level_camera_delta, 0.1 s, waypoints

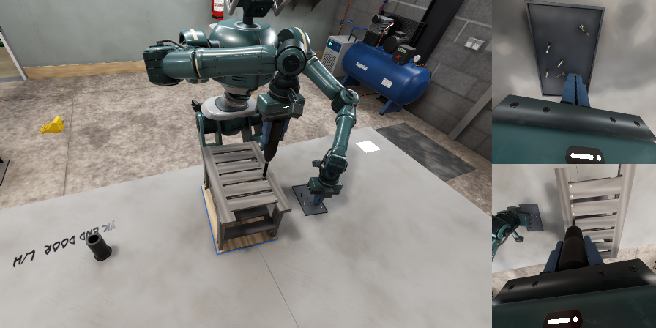R 112 376 510, 0 100 0, -91 0 -42, 37. L 356 717 568, 1 100 0, 100 -1 6, 2. Base. Camera 735, 7 69 72, 99 -10 0

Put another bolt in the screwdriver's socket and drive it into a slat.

R501486500500500500464 L495469505500499500498 B500500500
